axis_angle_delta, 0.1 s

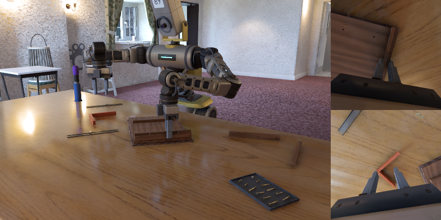R 429 -161 880, 1 0 -100, -50 87 0, 43. L 517 316 793, 0 0 -100, 67 74 0, 13. Base. Camera 1310 906 1151, -77 -59 -26, -61 79 0

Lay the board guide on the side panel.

right position: 0.0 0.0 0.0; rotation: -0.61 0.78 -0.11 0.1
left position: 0.0 0.0 0.0; rotation: -0.79 -0.61 0.00 0.5; gripper: 2.7
base: 0.0 0.0 0.0
